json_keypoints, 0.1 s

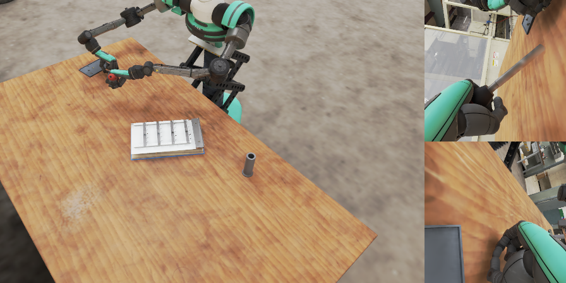R 567 -258 5, 29 28 -91, -71 70 -1, 0, tips 18 40 106, 19 53 108, 7 44 67, -10 42 59, -22 40 53. L 709 -74 87, 72 -12 -68, -14 94 -31, 0, tips 35 -64 103, 20 -38 67, 5 -36 68, -10 -32 63, -22 -31 61. Base. Camera 1405 1048 1115, -55 -39 -74, -63 77 6
{"right": {"points": [532.0, -291.8, 114.5, 573.8, -264.7, 4.8, 559.6, -250.7, 4.7], "thumb": [17.7, 39.7, 106.3], "index": [19.0, 52.6, 107.9], "middle": [6.6, 44.3, 66.6], "ring": [-10.4, 41.5, 59.1], "little": [-21.7, 40.5, 53.4]}, "left": {"points": [622.7, -59.6, 168.6, 707.8, -64.2, 83.6, 710.7, -83.0, 89.8], "thumb": [35.3, -64.0, 102.8], "index": [20.0, -37.8, 67.4], "middle": [5.1, -36.3, 67.7], "ring": [-9.7, -32.3, 63.2], "little": [-21.9, -30.9, 60.9]}, "base": [0.0, 0.0, 0.000]}

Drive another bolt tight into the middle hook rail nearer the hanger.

{"right": {"points": [531.4, -292.3, 114.3, 573.1, -265.1, 4.6, 558.9, -251.1, 4.5], "thumb": [18.4, 41.9, 104.9], "index": [20.0, 48.6, 104.9], "middle": [6.6, 44.4, 66.6], "ring": [-10.6, 41.7, 59.1], "little": [-21.4, 40.5, 54.0]}, "left": {"points": [628.8, -101.4, 155.6, 708.5, -113.2, 66.1, 712.2, -131.3, 74.0], "thumb": [34.7, -65.3, 102.1], "index": [20.8, -45.8, 56.4], "middle": [4.7, -46.3, 59.6], "ring": [-10.2, -41.5, 54.8], "little": [-20.9, -39.8, 48.8]}, "base": [-0.2, 0.0, 0.000]}
